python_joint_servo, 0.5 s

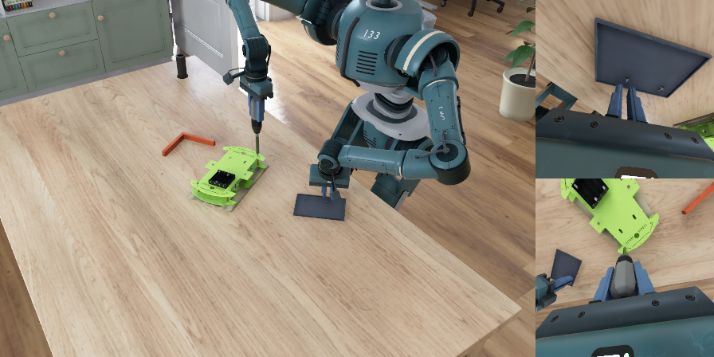R joints 117 29 -119 113 -73 68 73, 400 -100 204, 1 1 -100, 2 -100 -1, 32. L joints 60 54 -89 116 -96 70 109, 312 155 33, -23 -27 -93, 76 -65 0, 10. Torso joints 386. Base. Camera 1107 1067 1017, -43 -67 -61, -84 54 0
right.servo_j([2.042, 0.513, -2.078, 1.970, -1.282, 1.181, 1.280])
right.gripper.move(0.032)
left.servo_j([1.040, 0.945, -1.547, 2.032, -1.681, 1.215, 1.900])
left.gripper.move(0.010)
torso.move(0.386)
base.move(0.000, 0.000, 0.000)

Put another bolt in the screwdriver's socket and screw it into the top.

right.servo_j([2.031, 0.512, -2.087, 1.976, -1.299, 1.168, 1.290])
right.gripper.move(0.000)
left.servo_j([1.015, 0.931, -1.559, 2.004, -1.705, 1.190, 1.887])
